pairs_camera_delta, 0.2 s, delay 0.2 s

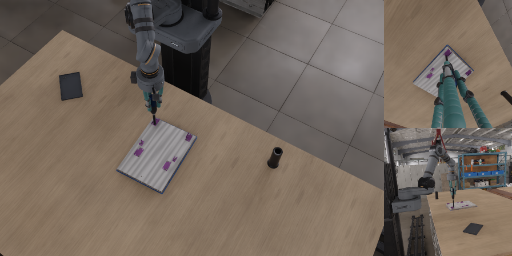R -157 -95 1605, -3 54 84, 52 -71 47, 30. Base. Camera 1475, 2 -54 -84

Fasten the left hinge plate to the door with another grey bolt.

position x=+1 y=-1 z=+1 grip=-21 | base forward=+0 left=+0 turn_left=+0.0
